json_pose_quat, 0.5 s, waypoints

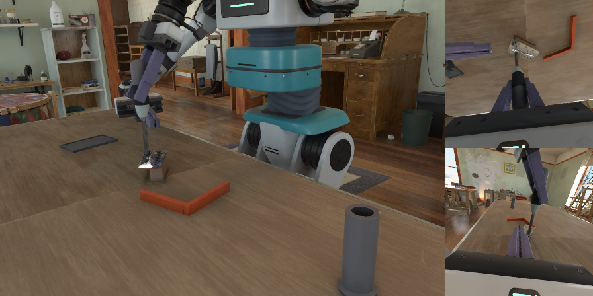R 428 -31 102, 17 97 -17, 98 -18 0, 2. L 496 43 191, 51 -1 -86, 1 100 0, 34. Base. Camera 829 835 323, -55 -78 -30, -81 59 -5
{"right": {"position": [0.428, -0.031, 0.102], "rotation": [0.414, -0.586, -0.490, -0.495], "gripper": 0.002}, "left": {"position": [0.496, 0.043, 0.191], "rotation": [0.267, 0.005, 0.964, -0.002], "gripper": 0.034}, "base": [0.000, 0.000, 0.000]}

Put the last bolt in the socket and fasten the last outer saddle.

{"right": {"position": [0.428, -0.032, 0.102], "gripper": 0.000}, "left": {"position": [0.498, 0.042, 0.209], "rotation": [0.256, 0.006, 0.967, 0.001], "gripper": 0.000}}
